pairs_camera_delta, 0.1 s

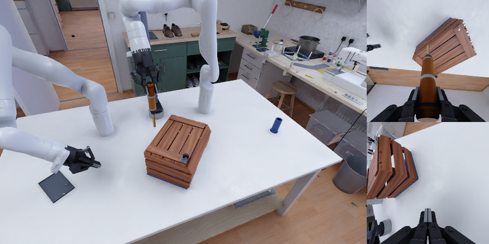R -379 181 824, 62 42 67, -55 83 -1, 0. L -133 -137 777, 21 95 24, 88 -29 38, 31. Camera 807, 3 -77 -64

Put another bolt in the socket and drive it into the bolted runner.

R: position x=-24 y=+12 z=+2 rotation rx=+4.8 ry=+1.3 rz=+14.2 | L: position x=+17 y=-20 z=+20 rotation rx=+0.2 ry=-0.1 rz=-0.1 grip=-30
